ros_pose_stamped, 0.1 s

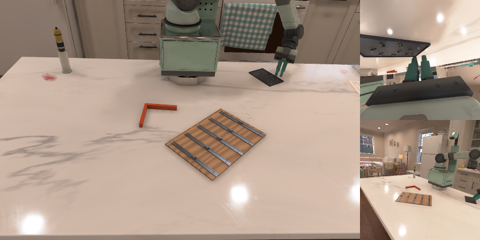R 29 444 44, 66 -36 -66, 47 88 0, 12. Camera 1155 -93 649, -78 5 -62, 3 100 4
pose: {position: {x: 0.0293, y: 0.4443, z: 0.0440}, orientation: {x: 0.223, y: 0.883, z: -0.101, w: 0.400}}
gripper: {position: 0.0117}

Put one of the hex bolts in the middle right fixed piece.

pose: {position: {x: 0.0243, y: 0.4489, z: 0.0422}, orientation: {x: 0.219, y: 0.881, z: -0.101, w: 0.406}}
